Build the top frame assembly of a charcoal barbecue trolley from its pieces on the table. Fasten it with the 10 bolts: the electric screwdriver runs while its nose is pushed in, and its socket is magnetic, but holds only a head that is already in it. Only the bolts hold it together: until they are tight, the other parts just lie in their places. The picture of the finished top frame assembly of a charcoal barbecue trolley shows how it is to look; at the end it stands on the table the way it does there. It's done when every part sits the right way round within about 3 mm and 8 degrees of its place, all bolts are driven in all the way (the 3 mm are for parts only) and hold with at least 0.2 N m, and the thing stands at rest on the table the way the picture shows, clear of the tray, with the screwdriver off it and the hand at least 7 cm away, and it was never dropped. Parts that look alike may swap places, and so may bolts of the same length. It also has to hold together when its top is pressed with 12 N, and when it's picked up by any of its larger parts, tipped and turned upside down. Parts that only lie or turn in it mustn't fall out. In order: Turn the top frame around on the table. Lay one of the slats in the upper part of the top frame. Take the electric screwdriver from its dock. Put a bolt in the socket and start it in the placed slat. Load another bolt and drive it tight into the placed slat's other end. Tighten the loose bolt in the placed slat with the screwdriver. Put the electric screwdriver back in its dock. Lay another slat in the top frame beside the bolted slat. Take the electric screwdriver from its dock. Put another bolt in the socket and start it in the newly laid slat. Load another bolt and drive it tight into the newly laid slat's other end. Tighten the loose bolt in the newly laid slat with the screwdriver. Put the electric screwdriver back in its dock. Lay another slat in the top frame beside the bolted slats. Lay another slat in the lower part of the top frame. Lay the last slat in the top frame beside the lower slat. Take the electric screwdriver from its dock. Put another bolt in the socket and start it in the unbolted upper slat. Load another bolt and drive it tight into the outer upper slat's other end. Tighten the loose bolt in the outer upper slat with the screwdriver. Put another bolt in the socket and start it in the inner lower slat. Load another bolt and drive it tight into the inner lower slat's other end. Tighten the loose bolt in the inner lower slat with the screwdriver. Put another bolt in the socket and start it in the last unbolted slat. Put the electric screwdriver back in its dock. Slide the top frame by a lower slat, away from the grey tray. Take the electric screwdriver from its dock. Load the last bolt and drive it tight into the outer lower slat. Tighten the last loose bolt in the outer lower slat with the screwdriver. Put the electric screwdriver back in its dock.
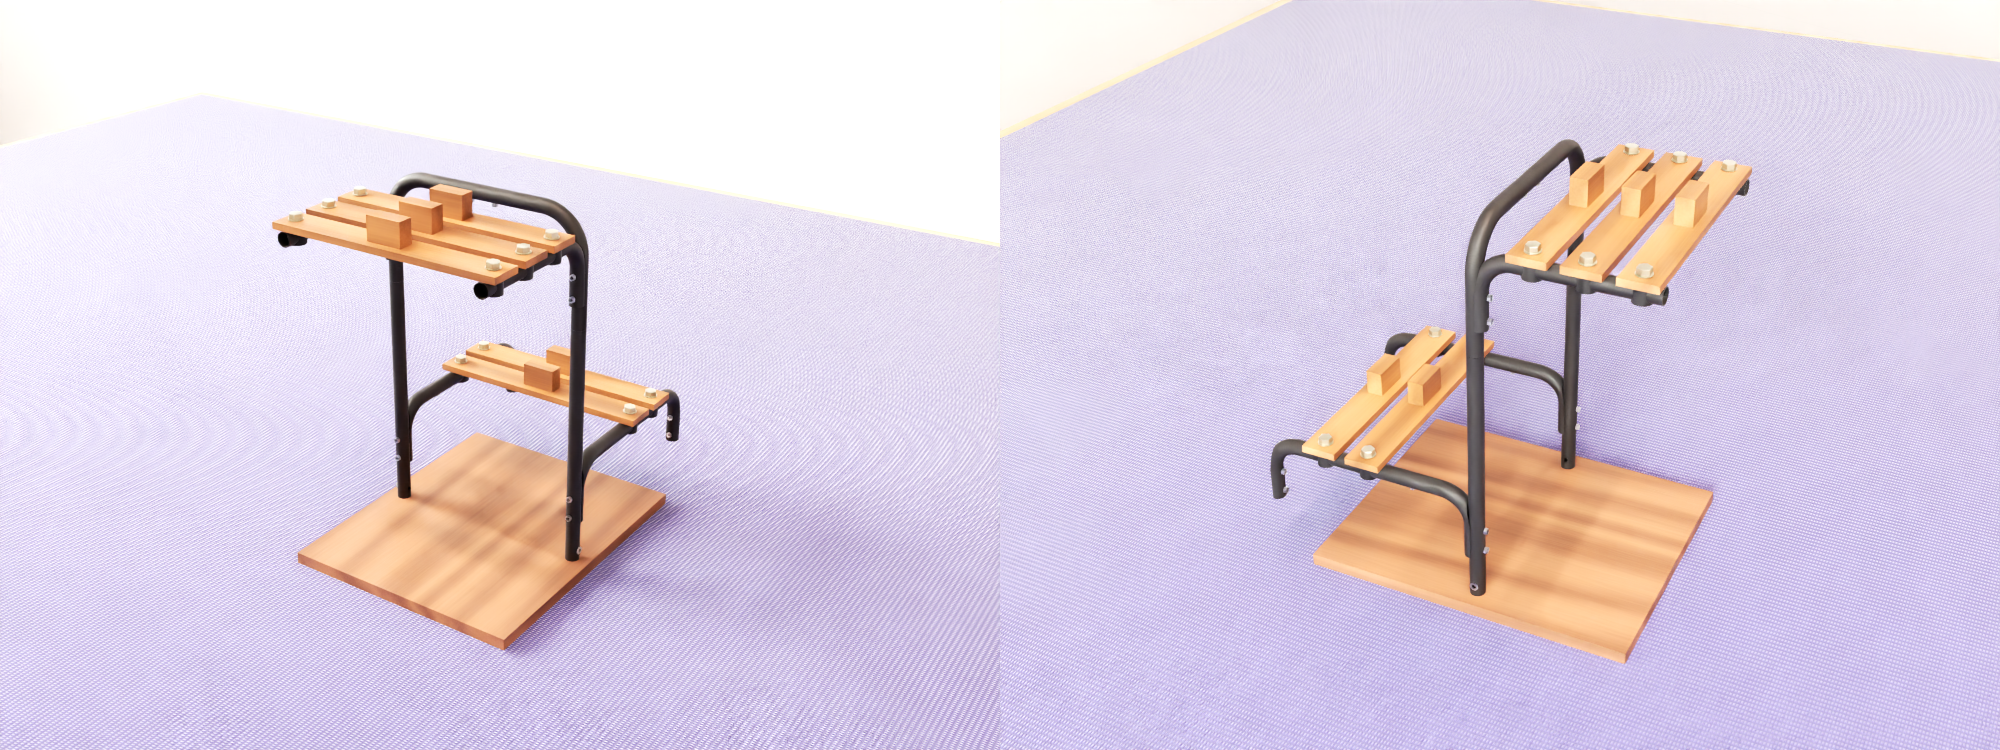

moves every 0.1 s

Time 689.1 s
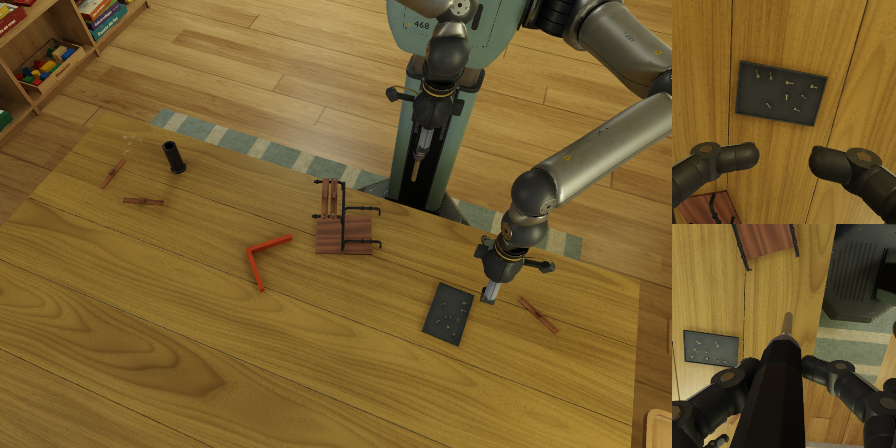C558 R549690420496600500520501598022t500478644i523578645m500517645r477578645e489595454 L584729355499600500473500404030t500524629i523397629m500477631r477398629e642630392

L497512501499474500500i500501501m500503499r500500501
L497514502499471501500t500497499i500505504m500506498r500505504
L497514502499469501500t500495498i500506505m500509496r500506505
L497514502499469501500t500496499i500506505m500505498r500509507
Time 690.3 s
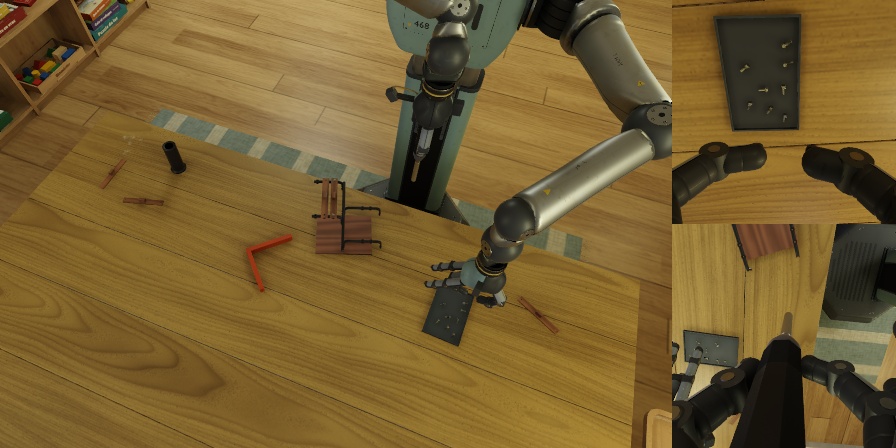C558 R549690420496600500520501598022t500478644i523578645m500517645r477578645e489595454 L580750355499600495589499455021t500520629i523397629m500482630r477401633e640648390

Rm500472486 L497514502499469502500t500498499i500501501m500503499r500497497
L498515502499469502500t500496499i500505504m500506498r500499499
L497515502499469502500t500495498i500506505m500508496r500503502
L496514502499469503500t500496499i500506505m500505498r500505504
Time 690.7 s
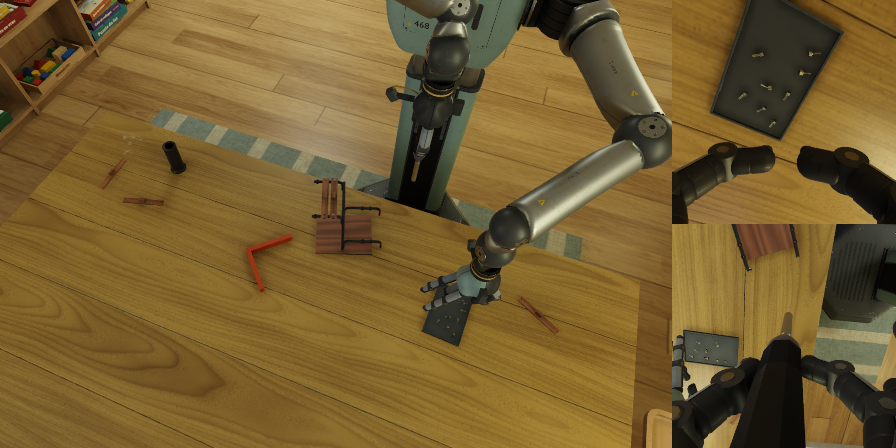C558 R549690420496600500520501598022t500478644i523578645m500517645r477578645e489595454 L579757356499600493600501501011t500516627i523402633m500488628r477406636e640655391

L497514502499469503500t500497499i500506505m500503499r500505504
L498514502499470503500t500502501i500495496m500496503r500490492
L497514502500469503500t500501501i500493494r500492494
L497514502500469503500t500501502m500497503r500491492e494513502
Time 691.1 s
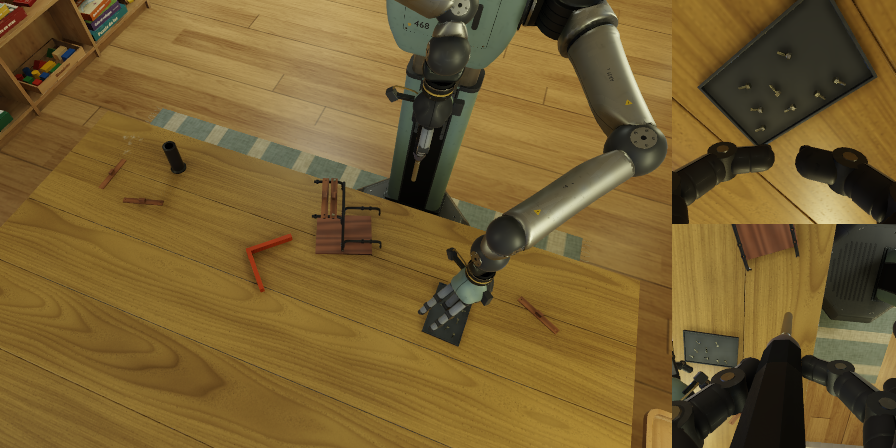C558 R549690420496600500520501598022t500478644i523578645m500517645r477578645e489595454 L577763356498600492589506546013t500516628i523399631m500486630r477401633e640662392

L496514501499469503500m500499501r500496496
L497514501499470503500t500499500m500501500r500497497
L498515502499470503500t500499500m500501500r500498498
L497515502499469503500t500498500
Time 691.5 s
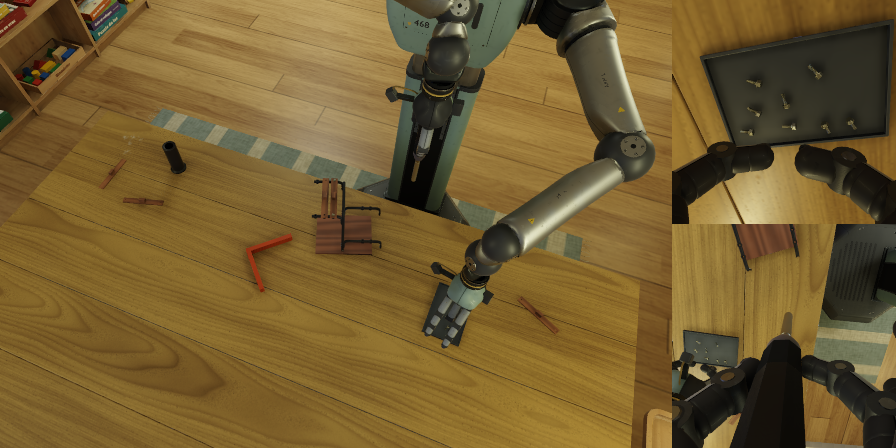C558 R549690420496600500520501598022t500478644i523578645m500517645r477578645e489595454 L576770356498599490559509580012t500516629i523397629m500486631r477398629e639668393

L497513502500472504500t500498499i500501501m500502499r500500501
L497511502500476503500t500497498i500505504m500505497r500504504
L498507501499482502500t500499500i500499500m500501500r500499500e496506501
L498504501499489502500t500500501m500499501r500499499
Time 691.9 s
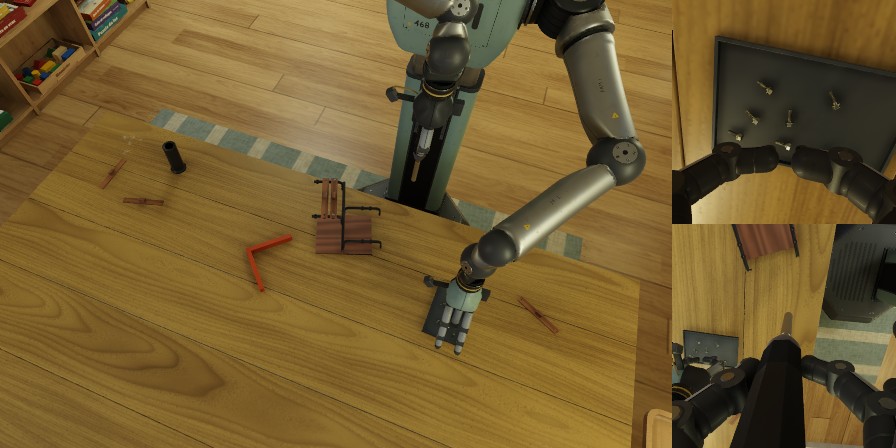C558 R549690420496600500520501598022t500478644i523578645m500517645r477578645e489595454 L575775355497599489530512595007t500514628i523399630m500489629r477399630e637673394

L499501501500495501500t500501501
Lr500498498
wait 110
Rm500471485
hold
hold
hold
hold
hold
hold
hold
hold
hold
hold
hold
hold
hold
hold
hold
hold
hold
hold
hold
hold
hold
L500500501
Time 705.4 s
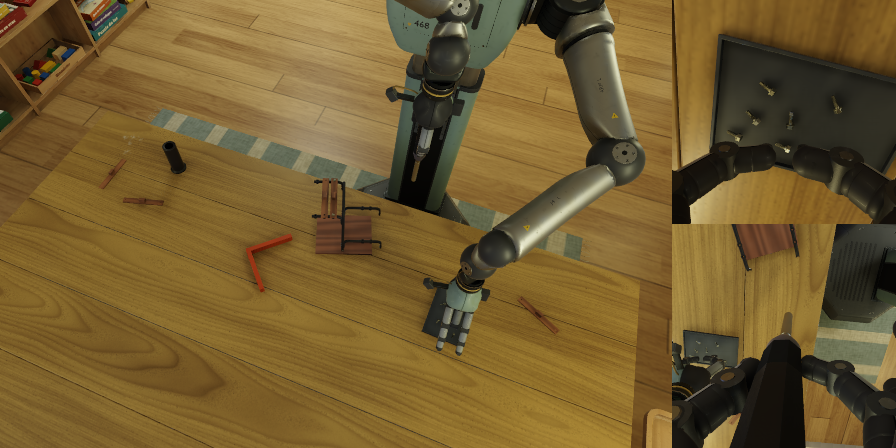C558 R549690420496600500520501598022t500478644i523578645m500517645r477578645e489595454 L575775355497599489527511596009t500515629i523397629m500487630r477399631e637673395

L497504502
L494508503500501500500
L494512503
L495513503499501500500
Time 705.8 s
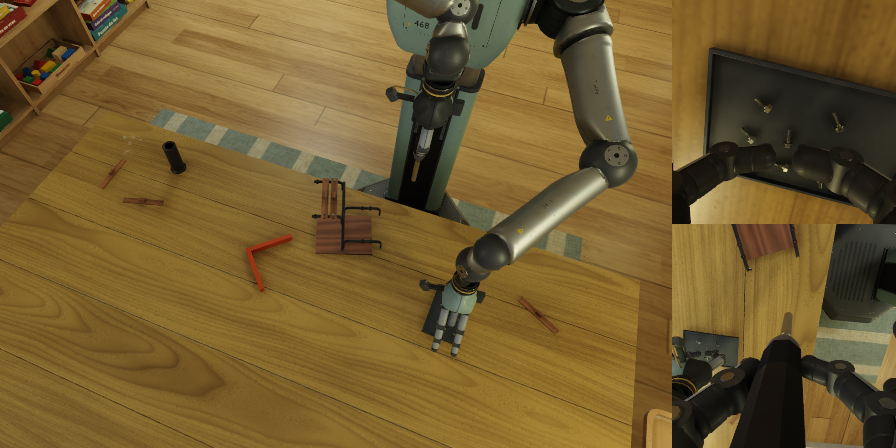C558 R549690420496600500520501598022t500478644i523578645m500517645r477578645e489595454 L573780356497599489528511595010t500515629i523397629m500487630r477399631e635675395

L498510502
L500506502
L500503502
hold
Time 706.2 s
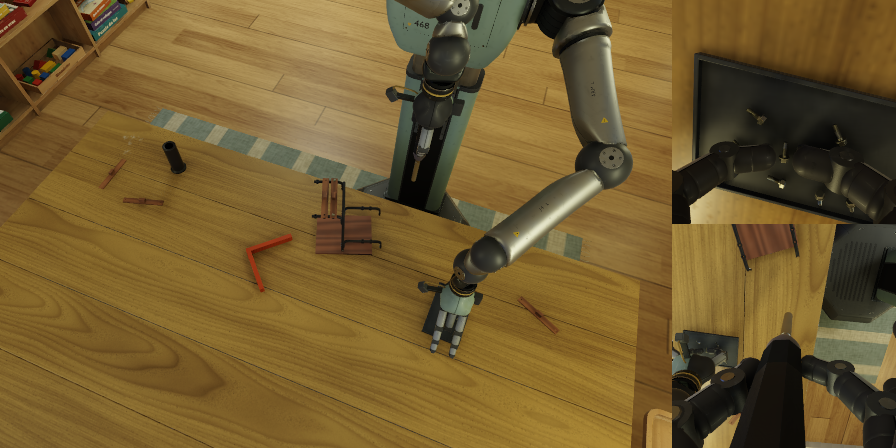C558 R549690420496600500520501598022t500478644i523578645m500517645r477578645e489595454 L573783356496599489529512595010t500515629i523397629m500487630r477399631e634677396

L499500501
hold
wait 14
L500500501
L500502502
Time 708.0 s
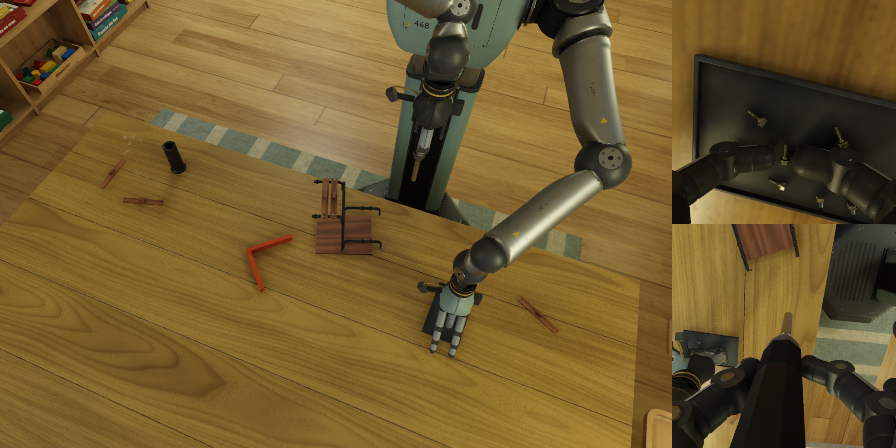C558 R549690420496600500520501598022t500478644i523578645m500517645r477578645e489595454 L573783356496599489529512595009t500514629i523397629m500487630r477399631e634677396

L500504502
L500504501
Lt500501502
L500503501
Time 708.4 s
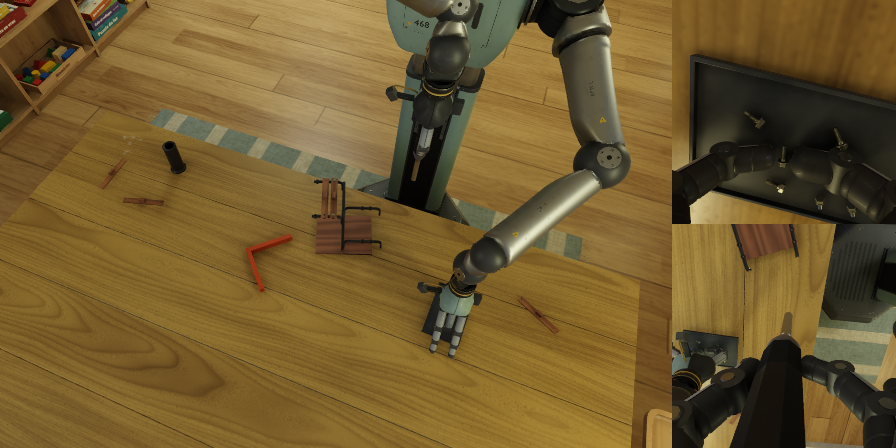C558 R549690421496600500520501598022t500478644i523578645m500517645r477578645e489595454 L573783356497599489529512595008t500513627i523397629m500487630r477399631e633678396

L500503501500500500500t500502503
hold
Lt500503504
hold
Le500515506
Lt500503505
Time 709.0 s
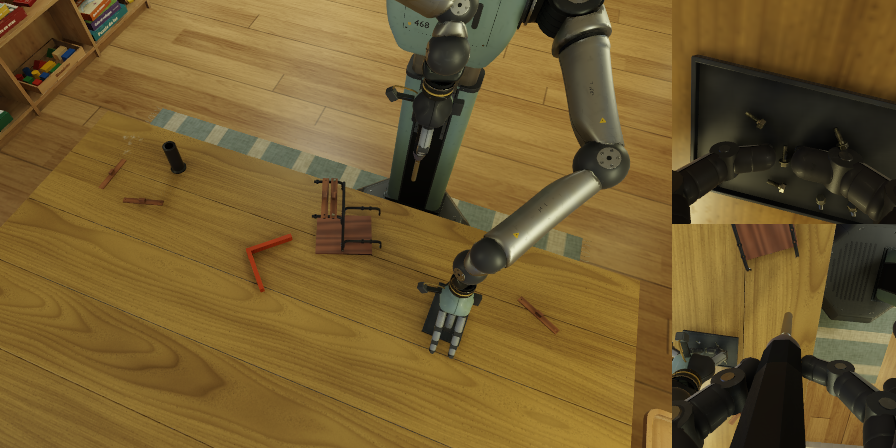C558 R549690421496600500520501598022t500478644i523578645m500517645r477578645e489595454 L572783356496599489529512595009t500514628i523397629m500487630r477399631e634679397

hold
Lt500504505
Lr500498498
L500504501t500502502m500501500
L500505501t500499500i500503503m500504498r500500499
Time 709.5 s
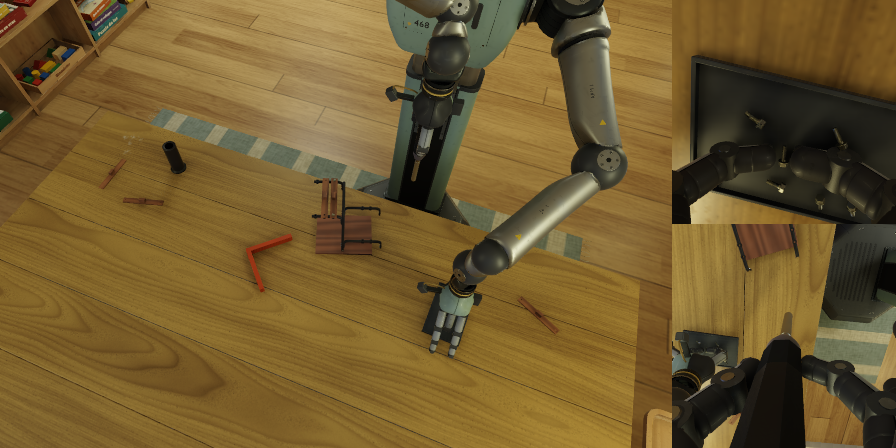C558 R549690421496600500520501598022t500478644i523578645m500517645r477578645e489595454 L572783356496599489529511595007t500513628i523397629m500488630r477400631e634681397

L500506501i500506505m500505498r500503502
Lt500499500i500506505r500505504
L500505500t500499501i500506505m500503499r500504503
L500506500i500506505m500502499r500503502
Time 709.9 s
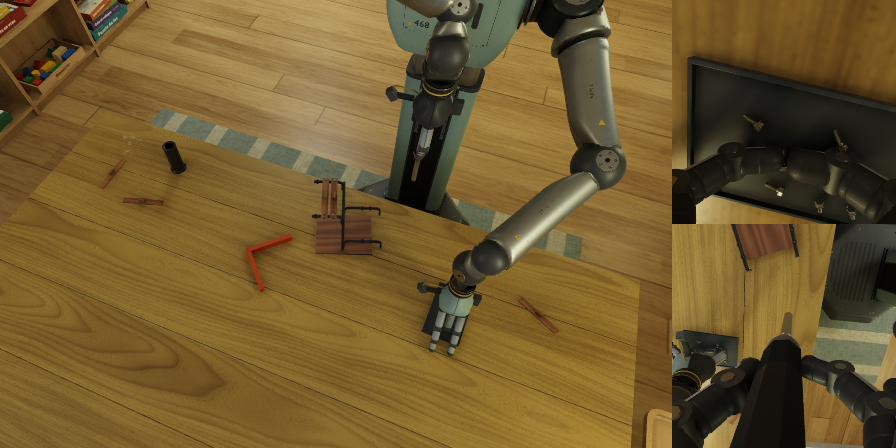C558 R549690421496600500520501598022t500478644i523578645m500517645r477578645e489595454 L572784356496599489529511595001t500511625i523404634m500493628r477409638e634681397

Lt500499502i500506505
Lt500499502i500506504m500502500r500500499
Lt500499502i500503502r500498499
Lt500499502i500502501
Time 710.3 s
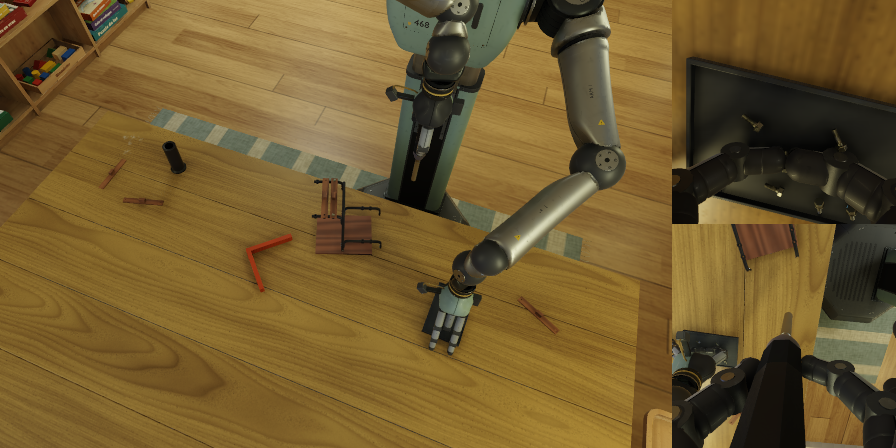C558 R549690421496600500520501598022t500478644i523578645m500517645r477578645e489595454 L572784357497599490529511595000t500510625i523410639m500494628r477412641e633681397

Li500503502
Lt500499502
Lr500498498
hold
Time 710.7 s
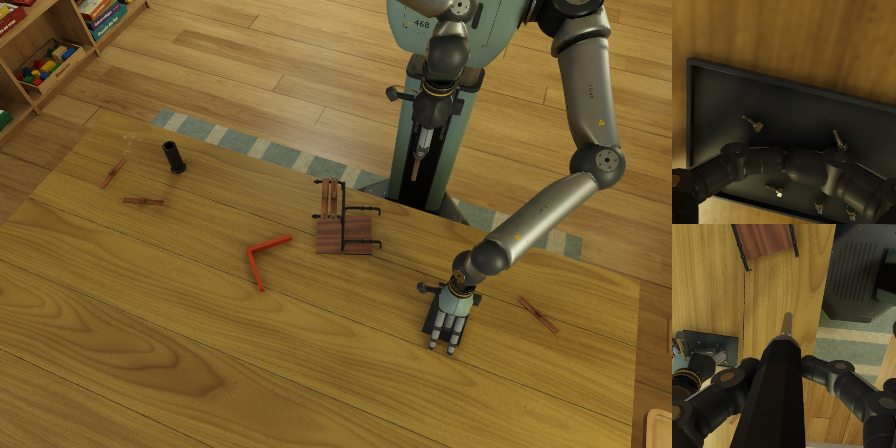C558 R549690421496600500520501598022t500478644i523578645m500517645r477578645e489595454 L572784357496599490529511595000t500510625i523412641m500494628r477412640e633681397

Lt500499502i500499499
hold
Li500500499r500496497
Li500502501m500502499
Li500504502
Li500504502
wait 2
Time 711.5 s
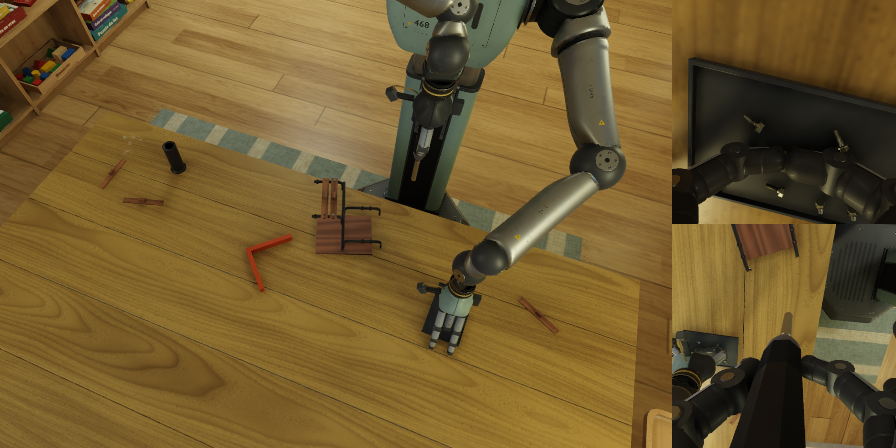C558 R549690421496600500520501598022t500478644i523578645m500517645r477578645e489595454 L572784356496599489529511595000t500510625i523415642m500494628r477413641e634681397

Lt500499502i500503501
Li500504502r500496498
hold
L501502500
L501497500i500504502r500500499
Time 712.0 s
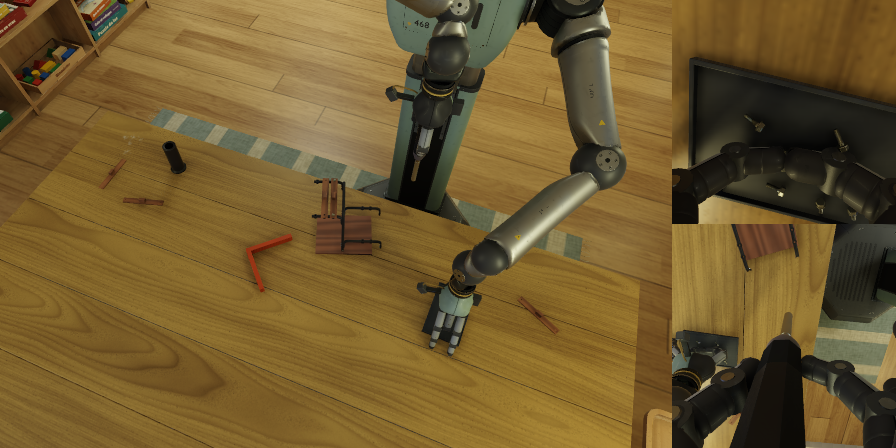C558 R549690420496600500520501598022t500478644i523578645m500517645r477578645e489595454 L572784356496599489529511595000t500509626i523417642m500494629r477410639e634681397

L501491501500502499500t500499501r500502501
L501485501500506499500t500498500m500503499r500504502
L500482501499511499500r500506503
L500485502500517498500
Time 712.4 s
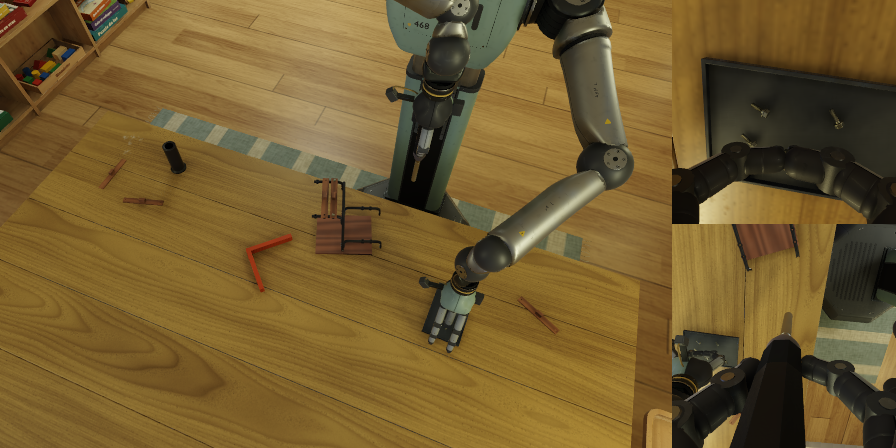C558 R549690420496600500521501598022t500478644i523578645m500517645r477578645e489595454 L573778356497599489540511591000t500509627i523420644m500494629r477415642e636678396

L500489502500522497500t500498500r500505503
L499494501500525497500r500504502
L500497501500527497500
L500497500500527497500t500498499m500504498
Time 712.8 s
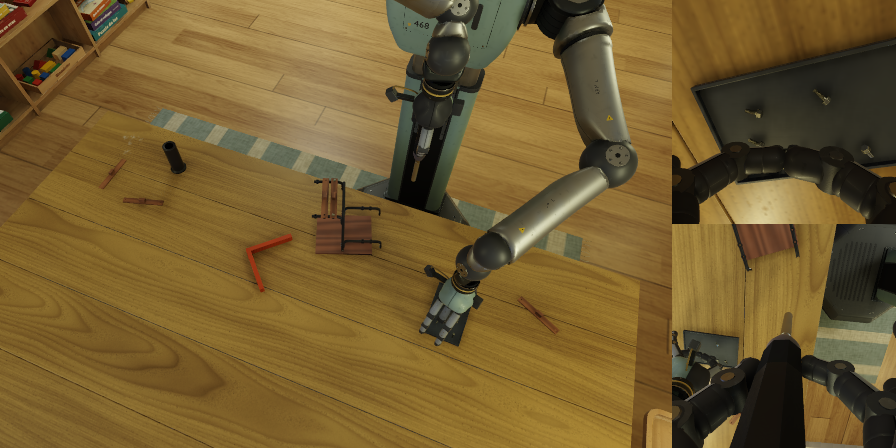C558 R549690420496600500520501598022t500478644i523578645m500517645r477578645e489595454 L573776356497600491572509569000t500509628i523420644m500494629r477420644e635675395

L500497501500526497500e492490496
L499497501500527497500
L499497501501527497500t500497499
L499497502501526497500
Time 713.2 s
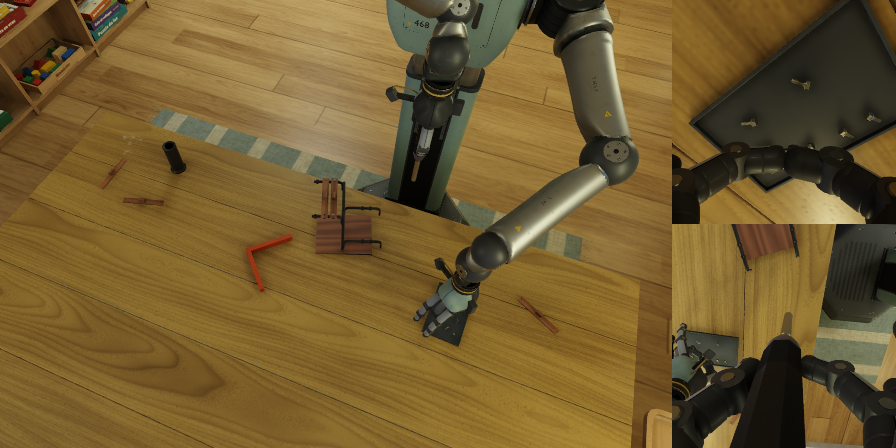C558 R549690420496600500520501598022t500478644i523578645m500517645r477578645e489595454 L573775356498600493593505535000t500509628i523420644m500494629r477420644e633671393

L499497502500526498500
L500497502500527498500
L501497501500527498500
L500497501500527498500
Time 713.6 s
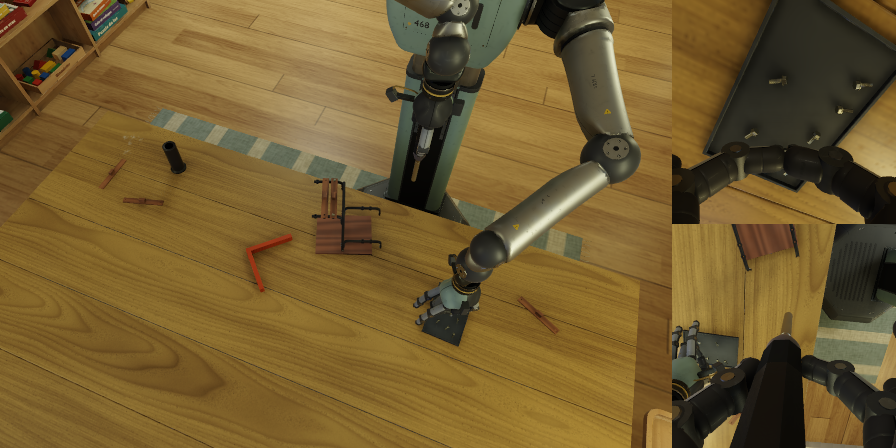C558 R549690420496600500520501598022t500478644i523578645m500517645r477578645e489595454 L573775356498600494600502495000t500508628i523420644m500494630r477420644e632668393

L500497501500527498500
L500498501501526498500
L500498502501526498500e490491497
L499497501500527498500
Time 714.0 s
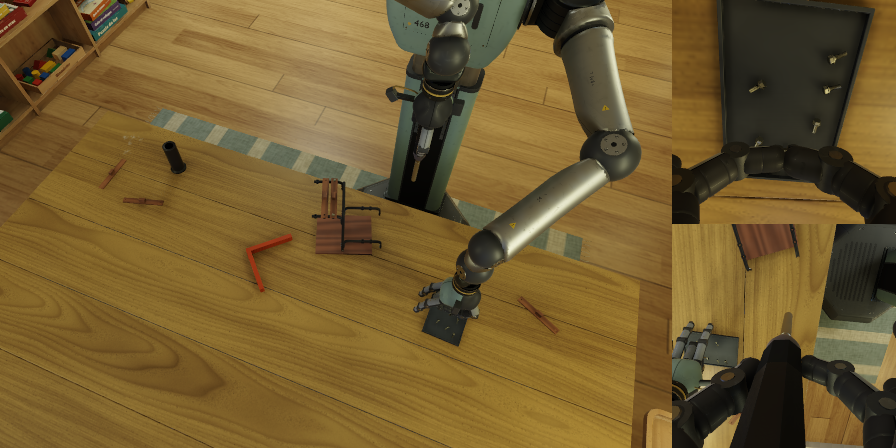C558 R549690420496600500520501598022t500478644i523578645m500517645r477578645e489595454 L573774356499600495590499456000t500508628i523420644m500494630r477420644e630665391

L499498501500527498500
L500499502500527498500
L500498501501527499500
L500498501501527499500
